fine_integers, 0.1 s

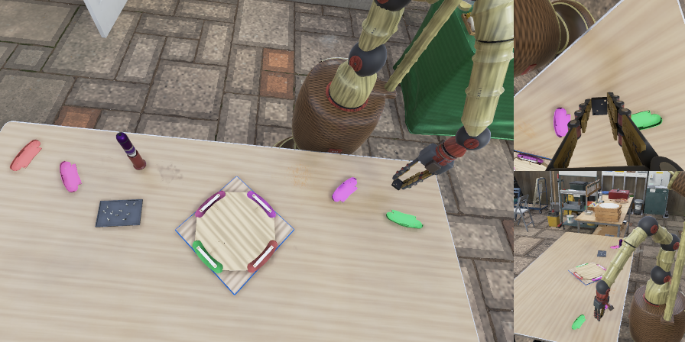R 383 207 76, 9 -23 -97, 53 84 -15, 33. Base. Camera 851 -392 959, -45 4 -89, -7 99 8
38322,20741,7566,8060,28676,-3011,3252,0,0,0

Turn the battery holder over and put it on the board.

39839,17758,7784,6364,29111,-4684,2181,-2,0,0
